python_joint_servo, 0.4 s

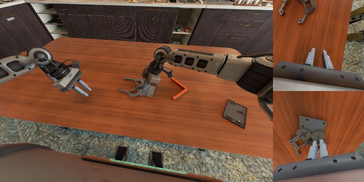R joints 80 18 -94 81 -86 69 137, 464 11 828, -8 30 -95, -97 -23 0, 10. L joints 25 77 -31 112 -80 78 -64, 360 302 863, 0 -43 -90, -100 0 0, 24. Torso joints 366. Base. Head 8 52. Camera 114 10 1232, 61 8 -79, 14 -99 0
right.servo_j([1.401, 0.320, -1.635, 1.412, -1.499, 1.197, 2.388])
right.gripper.move(0.010)
left.servo_j([0.440, 1.352, -0.545, 1.963, -1.398, 1.357, -1.117])
left.gripper.move(0.024)
torso.move(0.366)
base.move(0.000, 0.000, 0.000)
head.move(0.138, 0.908)

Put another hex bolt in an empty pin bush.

right.servo_j([1.392, 0.319, -1.642, 1.410, -1.508, 1.188, 2.387])
right.gripper.move(0.000)
head.move(0.138, 0.907)
